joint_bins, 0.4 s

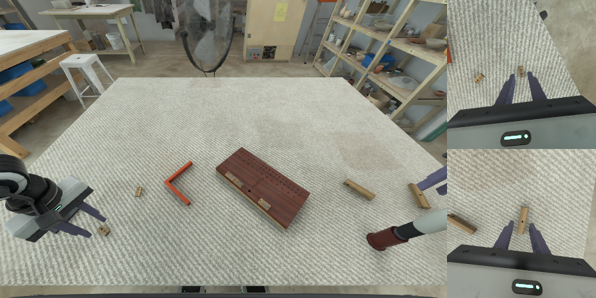R joints 87 73 -104 45 -78 78 -11, 404 -690 64, -1 1 -100, -31 -95 -1, 43. L joints 105 92 -124 132 -103 77 -75, 291 374 54, 0 0 -100, -90 45 0, 35. Torso joints 332. Base. Head 0 48. Camera 149 0 539, 67 0 -74, 0 -100 0

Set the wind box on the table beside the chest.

125 126 128 125 130 126 127 85 128 128 128 128 128 128 128 70 128 128 128 128 128 128
